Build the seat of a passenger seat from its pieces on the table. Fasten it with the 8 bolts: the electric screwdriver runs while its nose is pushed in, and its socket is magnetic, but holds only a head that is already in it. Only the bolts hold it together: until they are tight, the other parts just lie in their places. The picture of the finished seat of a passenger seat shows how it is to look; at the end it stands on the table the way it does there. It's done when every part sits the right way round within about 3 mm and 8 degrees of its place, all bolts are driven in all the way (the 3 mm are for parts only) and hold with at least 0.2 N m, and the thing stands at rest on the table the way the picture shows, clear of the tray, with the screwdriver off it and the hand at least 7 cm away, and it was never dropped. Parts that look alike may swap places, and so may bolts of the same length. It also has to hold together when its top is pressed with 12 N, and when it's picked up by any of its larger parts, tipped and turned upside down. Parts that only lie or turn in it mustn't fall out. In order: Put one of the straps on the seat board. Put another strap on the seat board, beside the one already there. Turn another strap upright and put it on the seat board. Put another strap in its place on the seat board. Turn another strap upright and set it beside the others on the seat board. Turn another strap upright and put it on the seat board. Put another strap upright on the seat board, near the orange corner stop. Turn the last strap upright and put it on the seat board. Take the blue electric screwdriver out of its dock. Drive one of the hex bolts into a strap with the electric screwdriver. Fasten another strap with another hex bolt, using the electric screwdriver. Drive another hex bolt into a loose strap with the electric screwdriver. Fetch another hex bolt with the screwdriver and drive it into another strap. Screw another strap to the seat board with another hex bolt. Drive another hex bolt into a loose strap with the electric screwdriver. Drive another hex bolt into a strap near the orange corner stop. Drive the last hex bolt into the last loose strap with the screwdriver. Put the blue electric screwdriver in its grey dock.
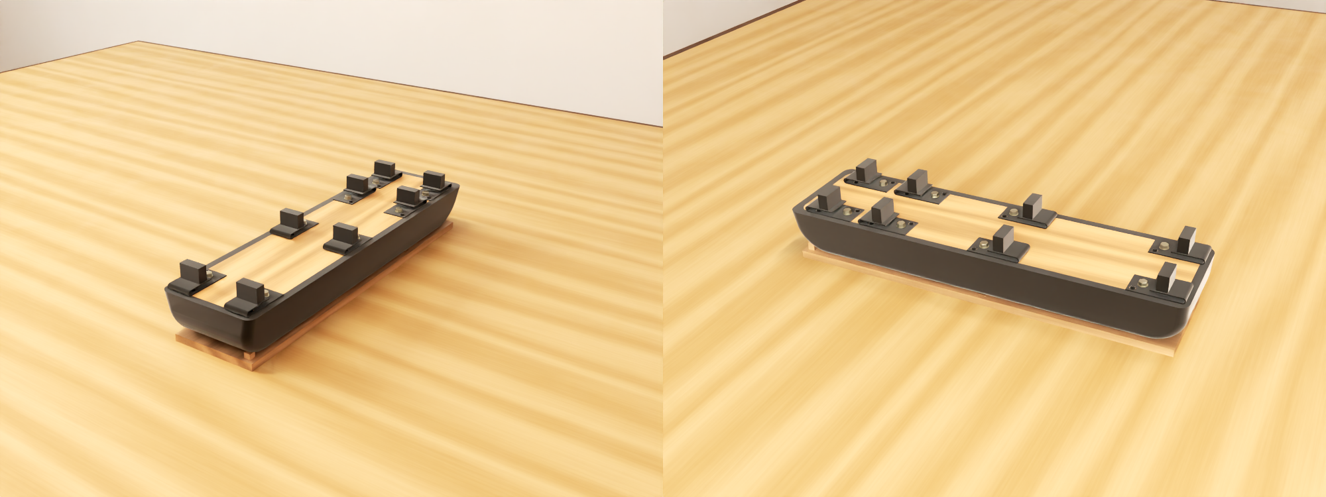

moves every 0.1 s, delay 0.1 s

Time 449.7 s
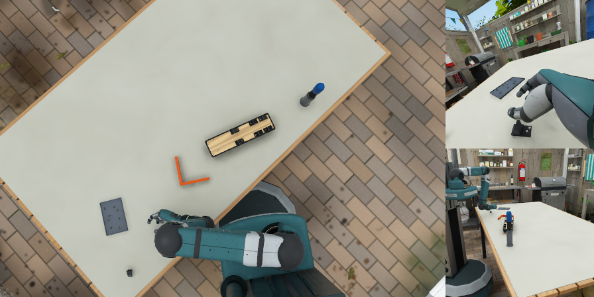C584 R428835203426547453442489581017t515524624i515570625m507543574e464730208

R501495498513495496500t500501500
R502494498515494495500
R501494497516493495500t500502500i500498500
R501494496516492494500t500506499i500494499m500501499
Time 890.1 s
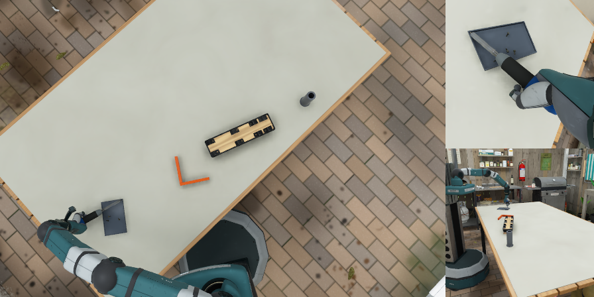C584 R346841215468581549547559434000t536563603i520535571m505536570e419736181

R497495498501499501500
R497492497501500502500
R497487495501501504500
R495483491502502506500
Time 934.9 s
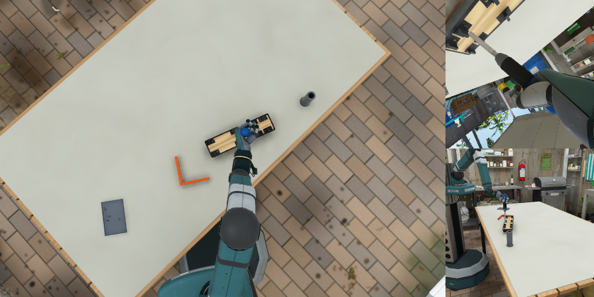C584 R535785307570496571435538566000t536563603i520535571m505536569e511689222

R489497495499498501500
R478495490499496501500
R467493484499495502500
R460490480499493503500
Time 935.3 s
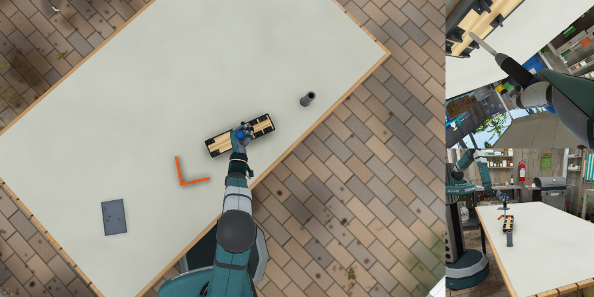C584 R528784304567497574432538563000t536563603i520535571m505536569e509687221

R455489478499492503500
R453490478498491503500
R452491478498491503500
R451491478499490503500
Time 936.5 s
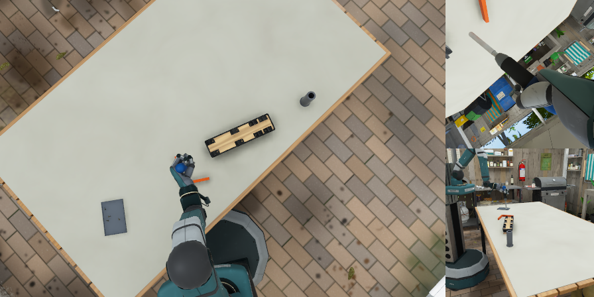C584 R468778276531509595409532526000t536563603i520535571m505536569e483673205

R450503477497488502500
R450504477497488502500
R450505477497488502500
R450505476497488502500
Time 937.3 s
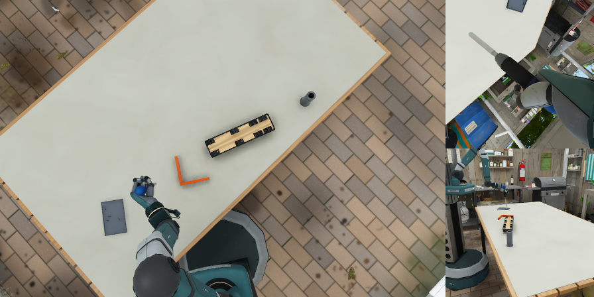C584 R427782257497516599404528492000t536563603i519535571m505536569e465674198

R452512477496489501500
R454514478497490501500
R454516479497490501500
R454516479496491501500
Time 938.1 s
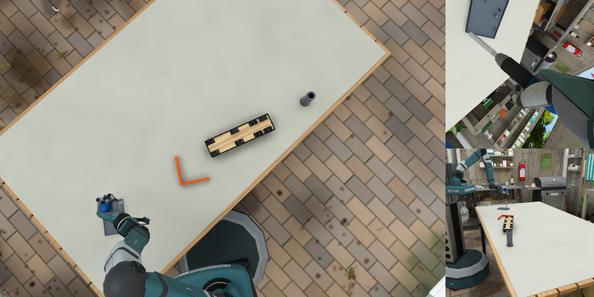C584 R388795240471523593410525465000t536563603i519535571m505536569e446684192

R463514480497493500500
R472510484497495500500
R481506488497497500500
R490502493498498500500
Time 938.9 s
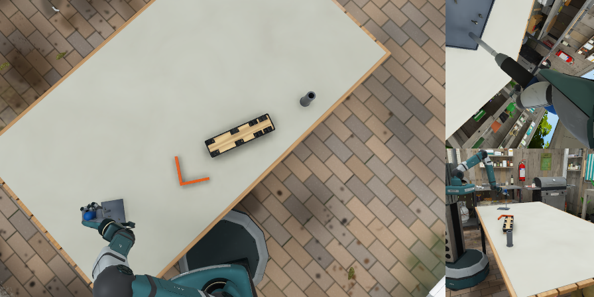C584 R373801233463526589413524457000t536563603i519535571m505536569e437691188

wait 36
R499500498
R497500494499499499500
R496502492499498500500
R495504491500498500500
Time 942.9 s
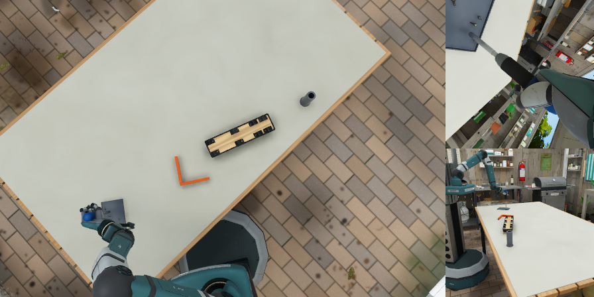C584 R372801231462527588414524456000t536563603i520535571m506536569e437691187

R496505493
R498505495499499500500
R499504496
R499502496
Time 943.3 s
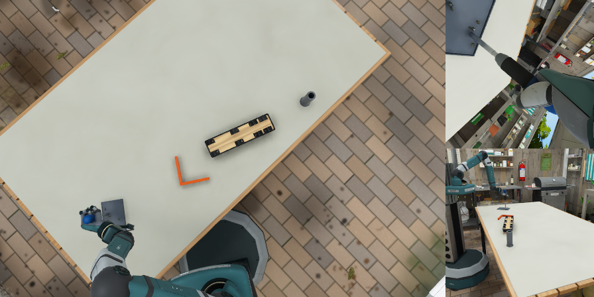C584 R370803229460527588414524454000t536563603i520535571m506536569e435693186

R499500496500499500500
R499499495
R500499495499499500500
R500499495
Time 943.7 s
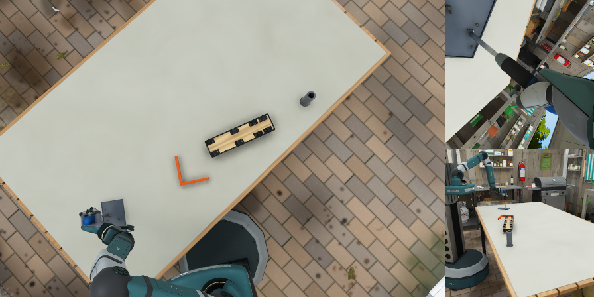C584 R370804227459526587415524453000t536563603i520535571m506536569e434694186

R500499495
R500498496500499499500
R501496496
R503493495i501511487m500509485
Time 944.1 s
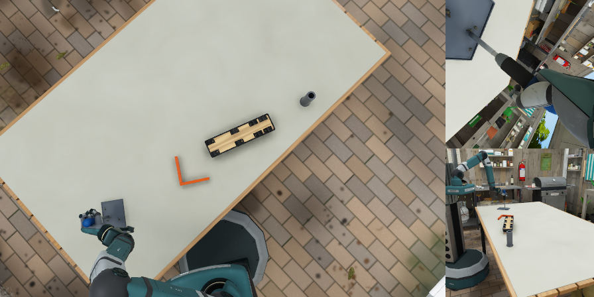C584 R370803226458526587415524452000t536563603i520535571m506536569e434693185

R507491489499499500500
R512490480499498500500
R513493478499497500500
R510498482500497500500
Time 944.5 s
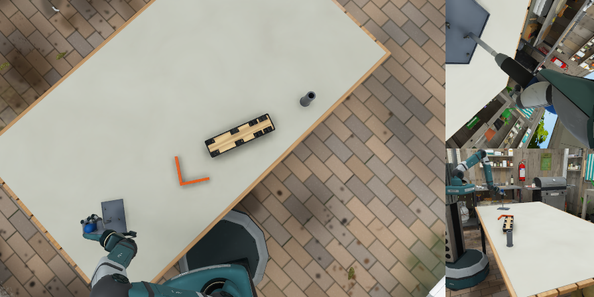C584 R374800220456527586417524450000t536563603i519535571m505536569e436689183

R506501489
hold
hold
hold
Rm501509484
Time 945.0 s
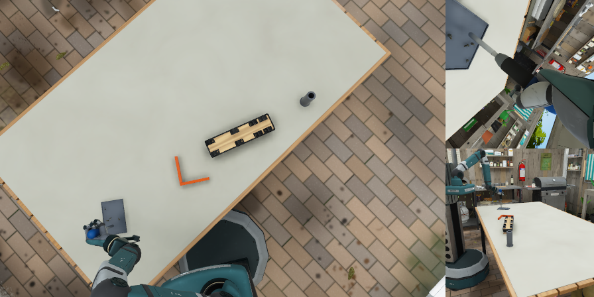C584 R376800216454526585418524449000t536563603i519535571m505536569e436688181

hold
R501499499i502510487
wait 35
R499500502
R496500507499501499500
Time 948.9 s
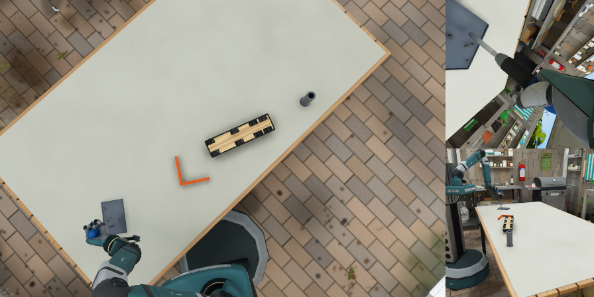C584 R376800216454526585418524449000t536563603i520535571m505536569e436688181

R493501512499502499500
R490502516499502499500
R491504514499502499500
R494506509
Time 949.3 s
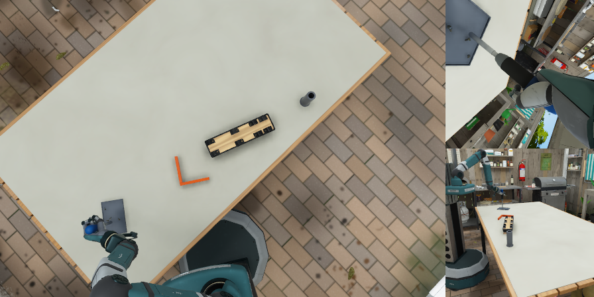C584 R373801221457527586417525450000t536563603i520535571m505536569e436690183

R498506503
R501504500
R502502501499500500500
R503502503499501500500
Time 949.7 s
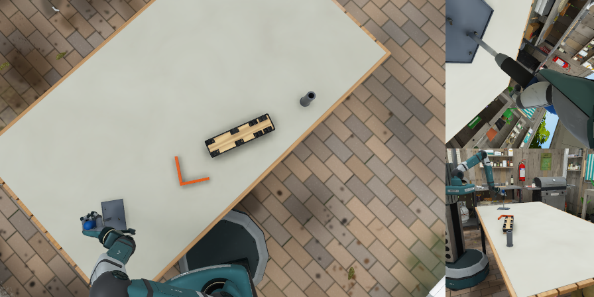C584 R372803223458527586416524451000t536563603i520535571m505536569e435692184

R506502507500502500500
R508501511500502500500
R510501514501503500500
R511501516501503499500
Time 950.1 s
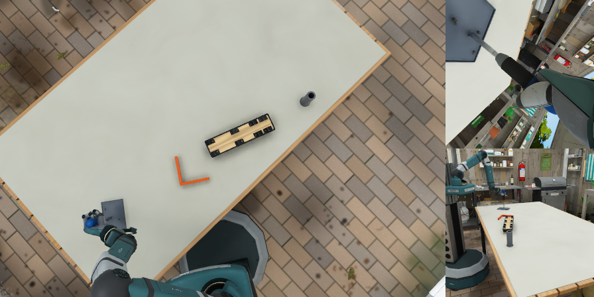C584 R373803226460528587415524453000t536563603i520535571m505536569e436692185

R511502516501503499500
R510501516501503500500
R510501516501503500500
R510501517501503500500
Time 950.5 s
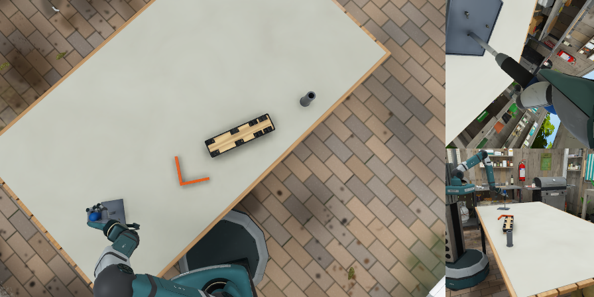C584 R377803232465529589413524458000t536563603i520535571m505536569e437692189

R511501517501503500500
R511501516501503500500
R510501515501503500500
R508501512
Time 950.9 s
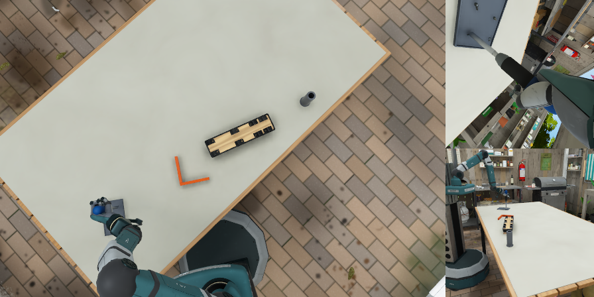C584 R381803238469529591411524462000t536563603i520535571m505536569e439692192

R505501509501501499500
R501501508
R499501507501500500500
R498501505
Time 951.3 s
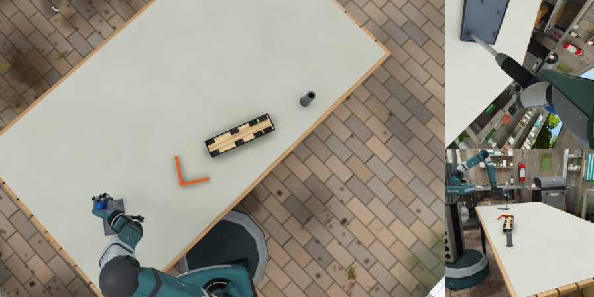C584 R383803242472529591410524465000t536563603i520535571m505536569e440692193

R499500504
hold
R500498502
R499495501501499500500
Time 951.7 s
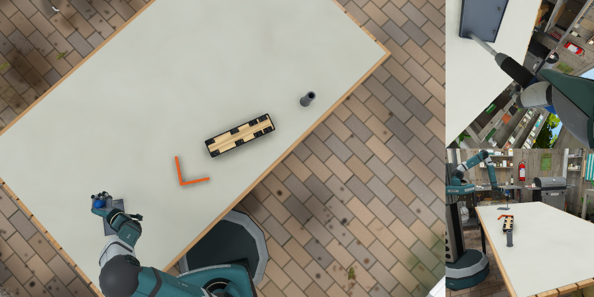C584 R382803243472529592410524465000t536563603i520535571m505536569e440692194

R497493498501498497500
R494493493501496493500
R490495489501494489500
R486497487501492486500
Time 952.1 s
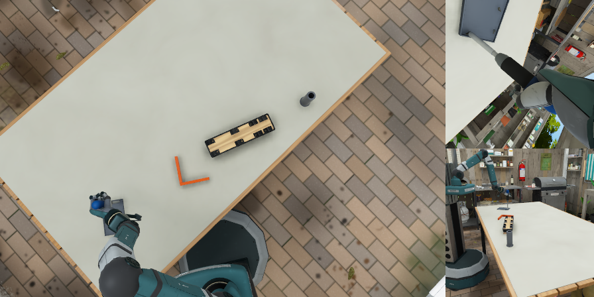C584 R381801242471529591412530463000t536563603i520535571m505536569e441689192

R484500485501491485500i502510486
R484500483500490485500
R485502482500490484500
R485504482500489484500
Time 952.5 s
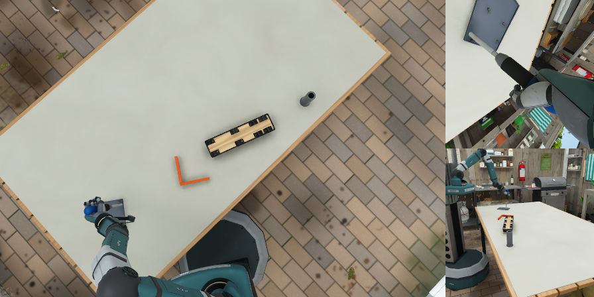C584 R374801237466533588426548453000t536563603i520535571m505536569e442686187

R484508482500489485500
R484511483500489485500
R484512483500489485500
R485511483500489485500
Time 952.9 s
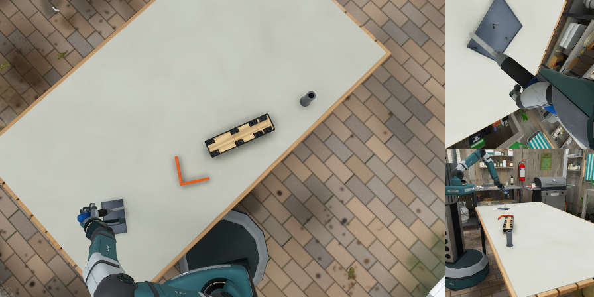C584 R368805230460540582447563444000t536563603i520535571m505536569e439686184

R485511482500488486500
R484511483500488486500
R484512484499488485500
R484513484499488486500
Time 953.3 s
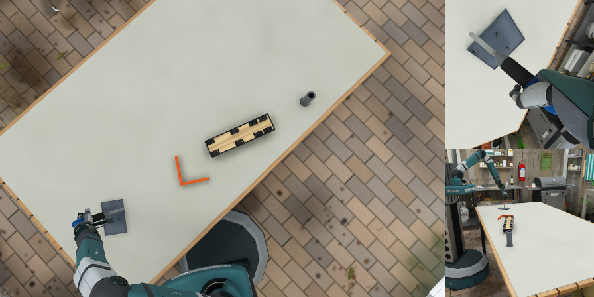C584 R361811223455548576472573437000t536563603i520535571m505536569e435690181

R484516483499487486500
R483519483499487486500
R483521484499487487500
R484522485499487487500
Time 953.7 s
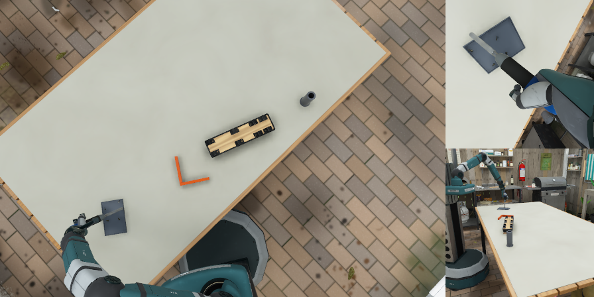C584 R354818216453558567500576434000t536563603i520535571m505536569e429698179

R485521485498487487500i501510487
R486521485498488487500
R489518488498489490500
R493513492499492493500
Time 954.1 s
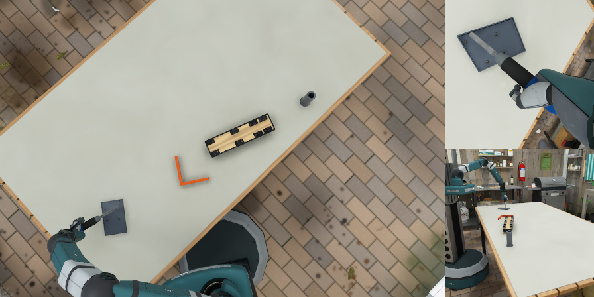C584 R347828210453568557527572436000t536563603i519535571m505536569e422711178

R496507495499496496500
hold
hold
hold
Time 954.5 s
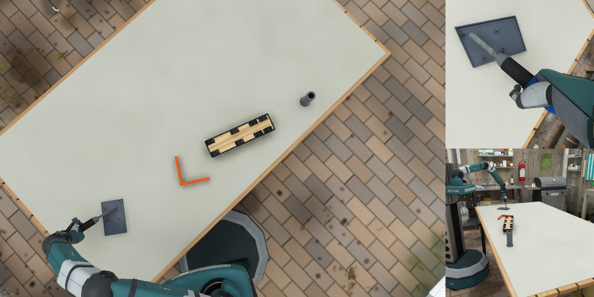C584 R345833207454571553536569438000t536563603i519535571m505536569e420717177

hold
hold
hold
hold
hold
hold
R501499500500500499500
hold
hold
hold
Ri502510487
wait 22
Rm500509484
hold
hold
hold
hold
hold
R501498500
R503496501500501501500m501509484
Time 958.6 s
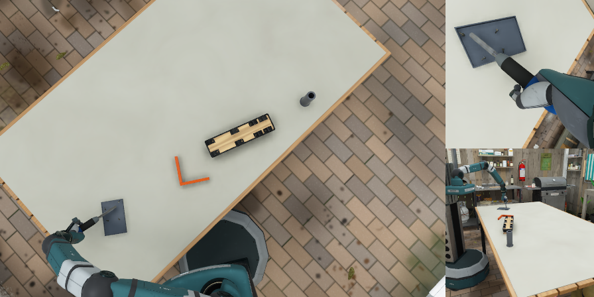C584 R345833207454571553536569438000t536563603i520535571m505536569e420717177

R505492503500503503500
R509486506501507506500i501510486
R513482508501509508500
R515478510501511510500
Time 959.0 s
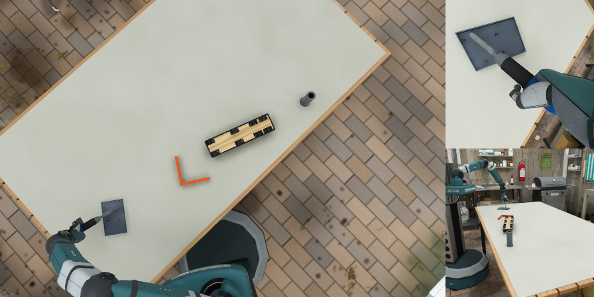C584 R348829209453567557526572436000t536563603i520535571m505536569e422712177

R517476511501512511500
R518476511500513512500
R517477510500513512500
R517479511500512512500
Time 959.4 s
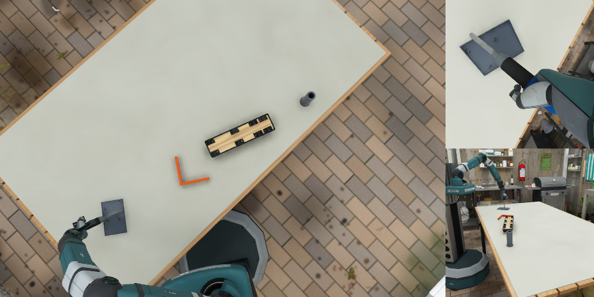C584 R355819214453558566501575434000t536563603i519535571m505536569e428699178

R517482512500512513500
R517484512500512513500
R516486512499512513500
R516487511499512513500
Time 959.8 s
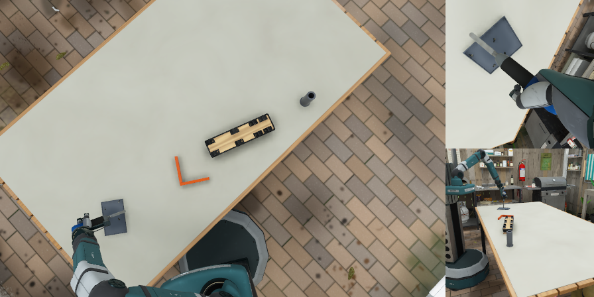C584 R362811219454549574474573436000t536563603i519535571m505536569e435690179

R516487511499511513500
R516486512499511513500
R516488512499511513500
R516489512499511514500
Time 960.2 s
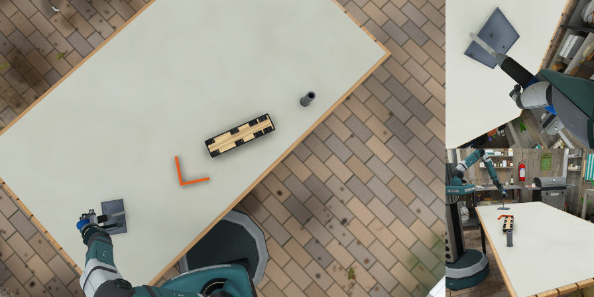C584 R368805224458541581450564442000t536563603i519535571m505536569e439685181

R516491512499510514500i502510487
R516493512499510514500
R517495512498510515500
R517497512498510515500
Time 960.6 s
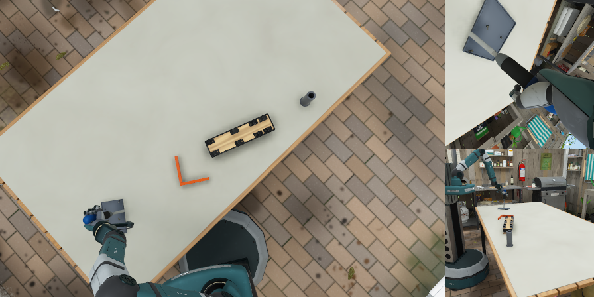C584 R375802230463534586429549450000t536563603i520535571m506536569e442684184

R516497512498509514500
R515498511499508513500
R513498509499507512500
R509498506499505508500
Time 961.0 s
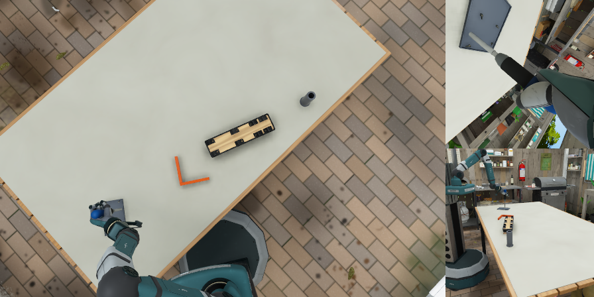C584 R382800235467529590414531459000t536563603i520535571m506536569e442686188

R506498504500503504500
R503499502500501502500
hold
hold
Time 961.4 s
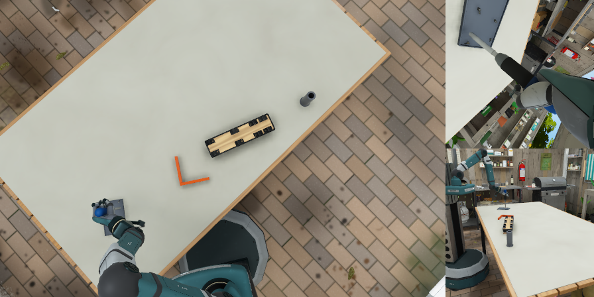C584 R384800236469528591411526462000t536563603i520535571m506536569e441688190

hold
hold
hold
hold
hold
hold
hold
hold
hold
hold
hold
hold
Rm500509484
hold
hold
hold
hold
hold
hold
hold
hold
hold
hold
Rm501509484
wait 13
R500499502499501501500
R499499507
R499501511500502501500
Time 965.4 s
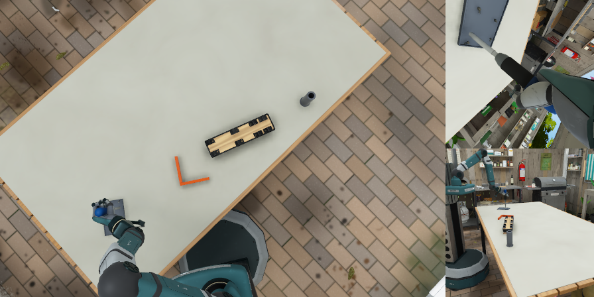C584 R384800237469527591411525462000t536563603i520535571m506536569e441688190

R498504513500502501500
R498506511
R499505506499501500500i501510487
R501505501
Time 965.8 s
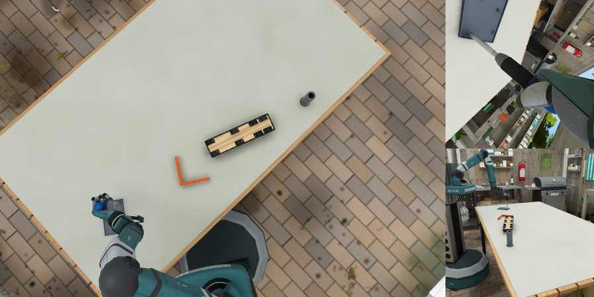C584 R383802242471526592410524465000t536563603i520535571m506536569e441691193

R502503500
hold
R501501501500500500500
R500501502
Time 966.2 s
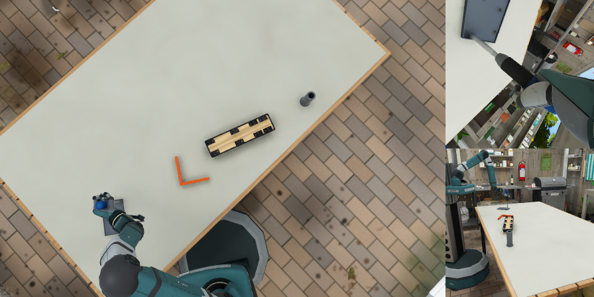C584 R384803242472527592409524465000t536563603i519535571m506536569e440692194

R498501503
R498500504
R498500503
R499498502
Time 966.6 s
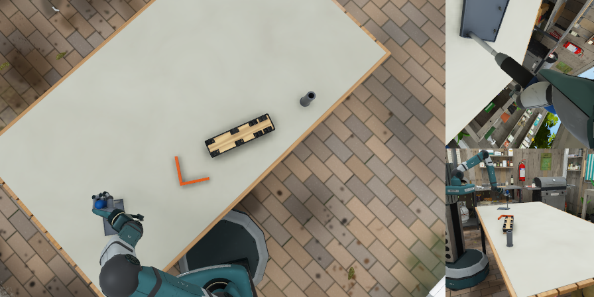C584 R383803243472528592409524465000t536563603i519535571m506536569e440692194

R500496501m500509484
R499494500501499499500
R496493497501498497500
R492493492500496493500
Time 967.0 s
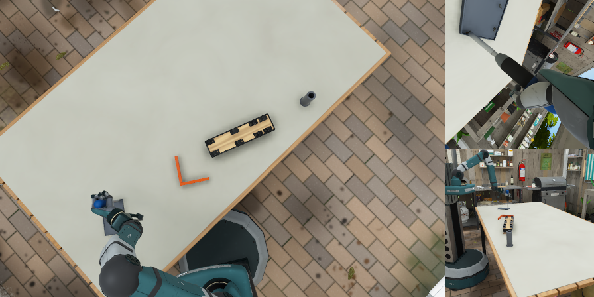C584 R382802244472527592410525465000t536563603i519535571m505536569e441691194

R488496488500493488500
R485498485500491485500
R484499484500490484500
R483499484500490484500i502510487
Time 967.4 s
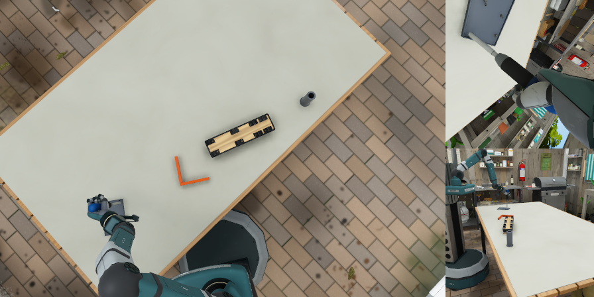C584 R378801239468530590418539458000t536563603i519535571m505536569e442687189

R484502483500489484500
R484504483500489484500
R483508482500489484500
R483511483500489485500m501509484
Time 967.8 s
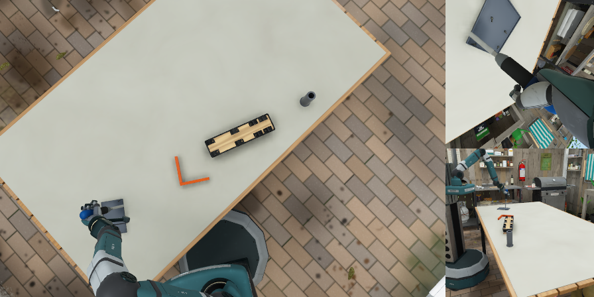C584 R371802233462536585437557448000t536563603i520535571m505536569e441685185

R484512483500488485500
R484512483500488485500
R483512482500488485500
R483513483500488485500
